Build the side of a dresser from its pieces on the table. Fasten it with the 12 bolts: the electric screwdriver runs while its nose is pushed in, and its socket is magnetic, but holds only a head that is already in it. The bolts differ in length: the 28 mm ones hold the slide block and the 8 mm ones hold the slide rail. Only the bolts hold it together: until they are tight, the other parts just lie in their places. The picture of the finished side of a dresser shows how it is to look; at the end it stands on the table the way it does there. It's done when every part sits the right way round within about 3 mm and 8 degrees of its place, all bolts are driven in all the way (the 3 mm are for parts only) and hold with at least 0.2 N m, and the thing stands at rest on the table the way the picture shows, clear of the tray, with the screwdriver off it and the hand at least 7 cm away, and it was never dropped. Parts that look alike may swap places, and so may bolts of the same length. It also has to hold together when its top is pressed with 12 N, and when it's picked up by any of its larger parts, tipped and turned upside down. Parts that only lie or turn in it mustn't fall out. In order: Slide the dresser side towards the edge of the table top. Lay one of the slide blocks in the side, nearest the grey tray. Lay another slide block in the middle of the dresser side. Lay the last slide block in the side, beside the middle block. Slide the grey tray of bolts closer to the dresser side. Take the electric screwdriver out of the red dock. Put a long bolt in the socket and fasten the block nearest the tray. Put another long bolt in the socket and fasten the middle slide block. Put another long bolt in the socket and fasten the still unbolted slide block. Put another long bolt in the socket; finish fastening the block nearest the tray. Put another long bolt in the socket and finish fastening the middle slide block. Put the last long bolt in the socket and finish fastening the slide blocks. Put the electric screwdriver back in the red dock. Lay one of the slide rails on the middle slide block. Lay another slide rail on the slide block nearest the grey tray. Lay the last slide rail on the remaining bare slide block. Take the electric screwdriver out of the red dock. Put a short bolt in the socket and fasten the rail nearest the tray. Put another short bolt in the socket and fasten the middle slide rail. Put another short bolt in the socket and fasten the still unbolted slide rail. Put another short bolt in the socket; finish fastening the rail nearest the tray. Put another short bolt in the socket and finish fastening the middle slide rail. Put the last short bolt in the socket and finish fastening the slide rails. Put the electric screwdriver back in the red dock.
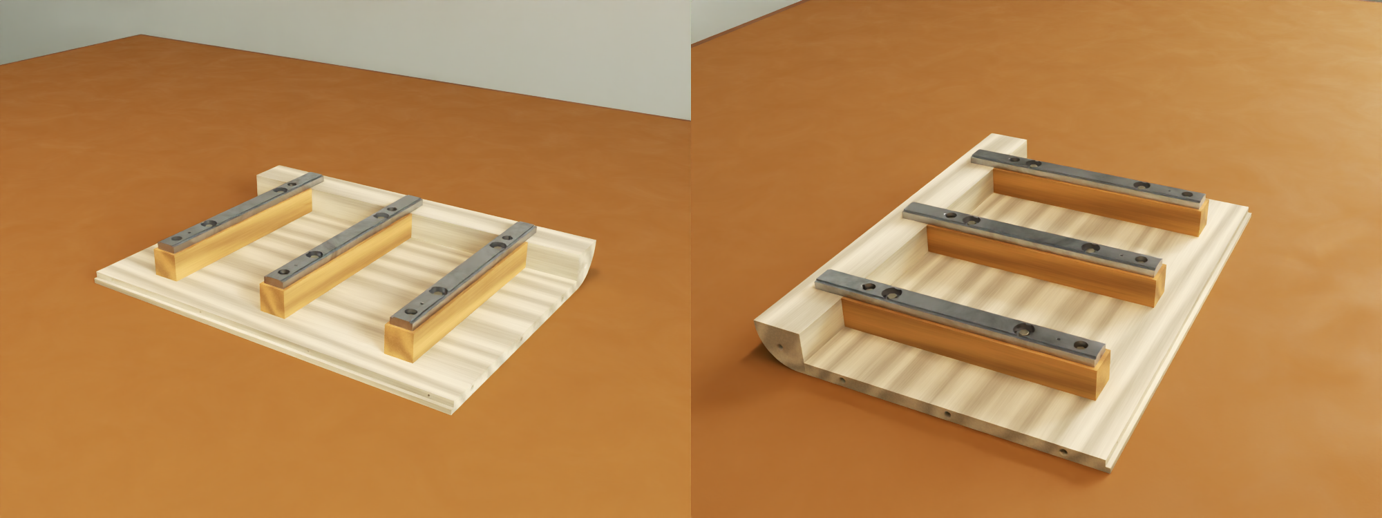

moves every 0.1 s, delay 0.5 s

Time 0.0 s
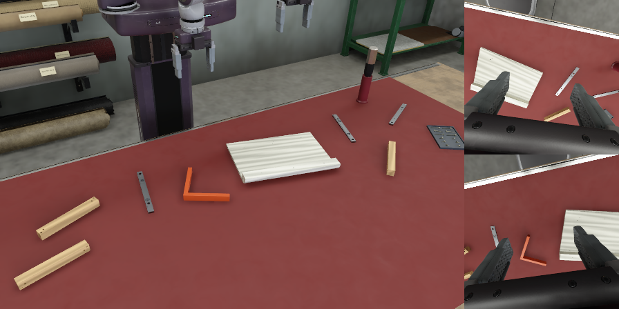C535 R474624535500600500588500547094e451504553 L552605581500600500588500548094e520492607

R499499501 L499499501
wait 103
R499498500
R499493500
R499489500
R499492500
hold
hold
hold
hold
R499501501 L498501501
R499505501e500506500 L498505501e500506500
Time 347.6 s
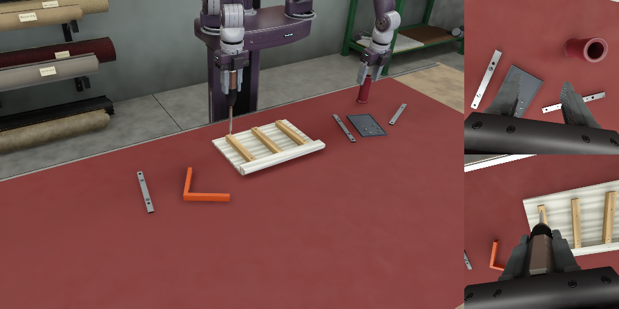C535 R502642540500600499588501547033e496529583 L629659599493599512588500548060e609545623

R499500501
R499502502
R500503502
R500504502
R500504501
R499503501
R499503502
R499504502
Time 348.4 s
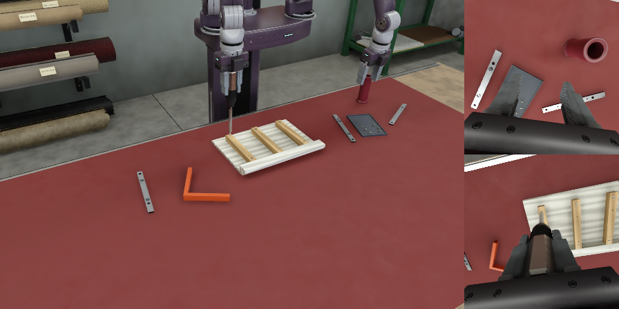C535 R502643541500600499588501547033e496530582 L629659599493599512588500548060e609545623

R500504502
R500504502
hold
R499503501
hold
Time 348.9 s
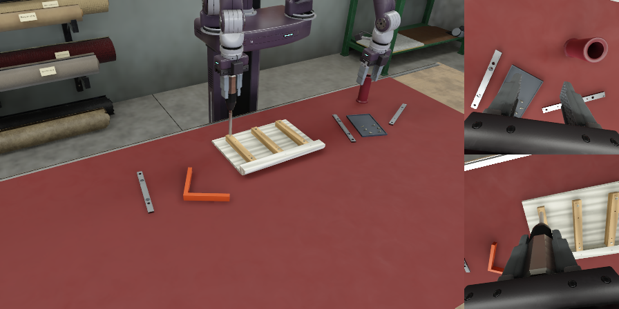C535 R502646541500600499588501547033e496531581 L629659599493599512588500548060e609545623

R499503502
hold
hold
hold
hold
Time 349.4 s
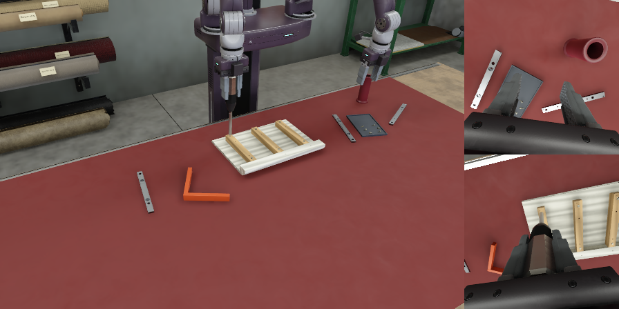C535 R502647541500600499588501547033e496532580 L629660599493599512588500548060e609545623

hold
Re500505501
R499503502
R499503502
hold
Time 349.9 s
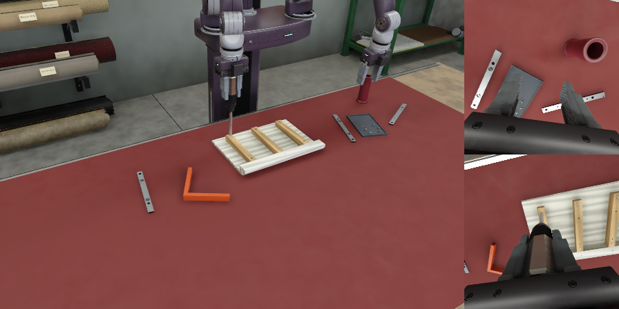C535 R502647541500600499588501547033e496532580 L629659599493599512588500548060e609545623

hold
R499504502
hold
hold
hold
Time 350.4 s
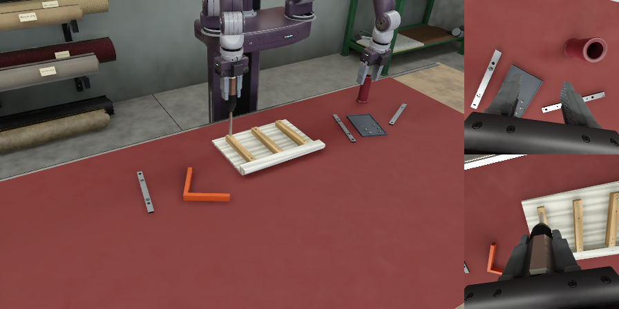C535 R502647541500600499588501547033e496533581 L629659599493599512588500548060e609546624

R499503502
R499504502
hold
hold
hold
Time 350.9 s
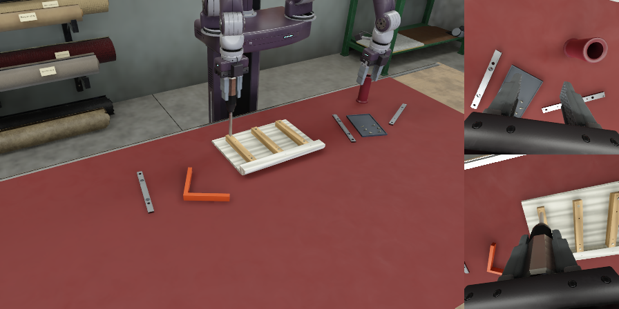C535 R502648541500600499588501547033e496533580 L629659599493599512588500548060e609546624

hold
hold
R499504502
hold
hold
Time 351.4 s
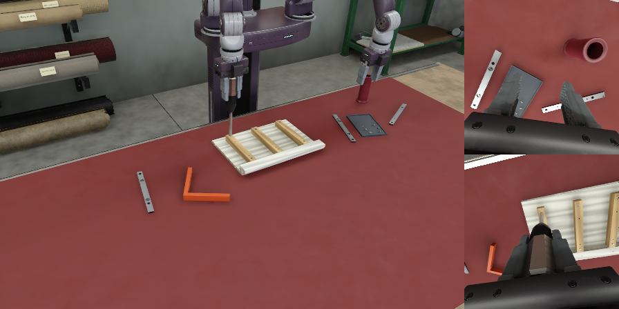C535 R502648541500600499588501547033e496533580 L629659599493599512588500548060e609546624

hold
hold
hold
hold
R499504502
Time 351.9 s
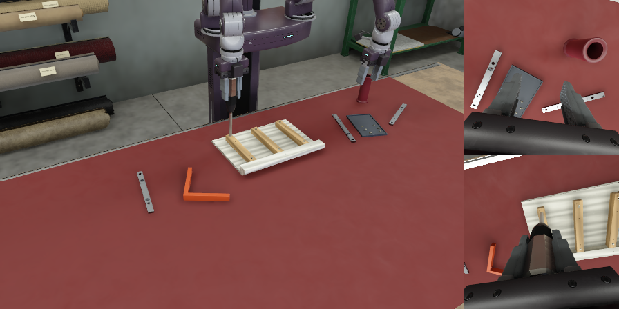C535 R502648541500600499588501547033e496533580 L630659599493599512588500548060e609546624

hold
hold
hold
hold
hold
